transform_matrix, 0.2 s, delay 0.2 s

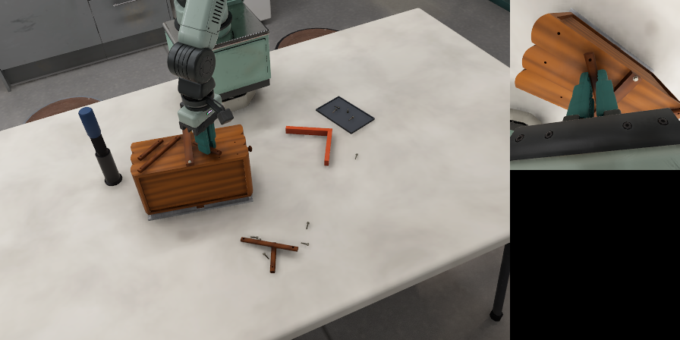R 401 -169 176, 0 -1 -100, 53 -85 1, 11. Camera 1240 -337 920, -67 22 -70, 39 92 -8
matrix: 0.849 0.529 -0.005 0.401 0.529 -0.849 -0.010 -0.169 -0.009 0.006 -1.000 0.176; gripper: 0.011

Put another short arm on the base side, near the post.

matrix: 0.843 0.537 -0.008 0.401 0.537 -0.844 -0.001 -0.169 -0.008 -0.003 -1.000 0.172; gripper: 0.000
